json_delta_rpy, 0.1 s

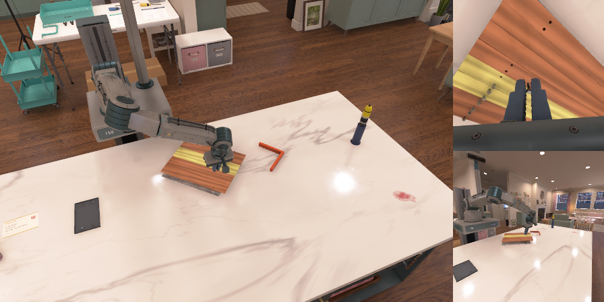R 479 311 87, -27 -5 -96, -1 -100 5, 6. Base. Camera 1300 30 1047, -66 26 -70, 38 92 -1

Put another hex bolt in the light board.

{"arm": {"position": {"x": -0.4, "y": 9.8, "z": -3.7}, "rotation": {"roll": -0.1, "pitch": 1.2, "yaw": -1.5}, "grip": 0.00}}
